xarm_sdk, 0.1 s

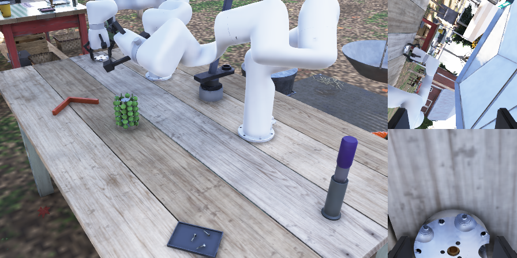R 184 -721 21, 0 0 -100, 99 -13 0, 85. L 399 33 321, 0 -100 0, 47 0 88, 89. Camera 860 1068 644, -50 -70 -51, -81 59 0
right.set_servo_cartesian([184.4, -720.6, 20.9, -179.8, -0.1, 82.6])
right.set_gripper_position(812)
left.set_servo_cartesian([399.5, 32.7, 321.0, 90.1, 28.1, -0.1])
left.set_gripper_position(848)

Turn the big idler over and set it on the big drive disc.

right.set_servo_cartesian([184.4, -720.5, 20.7, -179.8, -0.1, 82.6])
right.set_gripper_position(555)
